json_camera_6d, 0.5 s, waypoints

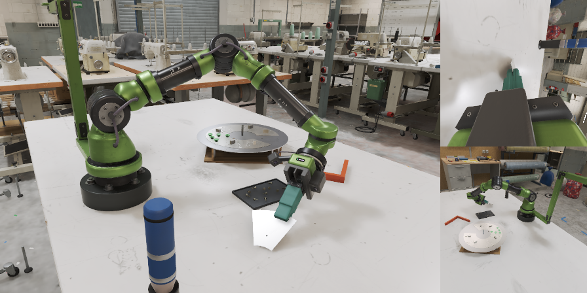R 127 139 646, -50 76 -42, -33 -61 -72, 1. Camera 401, 1 -94 -35
{"arm": {"position": [0.127, 0.139, 0.646], "rotation": [0.802, 0.220, -0.555, -0.329, -0.613, -0.718], "gripper": 0.001}}

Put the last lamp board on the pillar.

{"arm": {"position": [0.127, 0.121, 0.640], "rotation": [0.802, 0.217, -0.556, -0.336, -0.606, -0.721], "gripper": 0.000}}
